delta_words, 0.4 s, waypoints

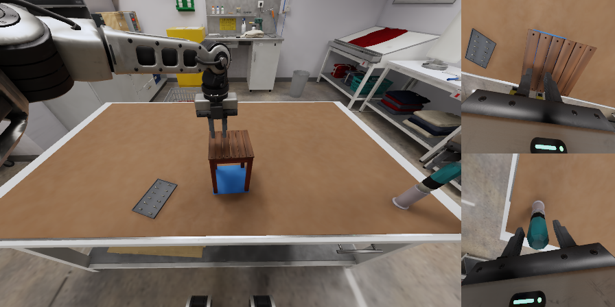R 632 352 282, 0 100 0, -57 0 82, 59. L -38 294 395, 0 100 0, 100 0 8, 25. Base. Head 0 44. Camera 535, 0 70 72, 100 0 0

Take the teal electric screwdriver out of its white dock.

R right 1 down 26 away 1 tipaway 0 close 3 B500500500
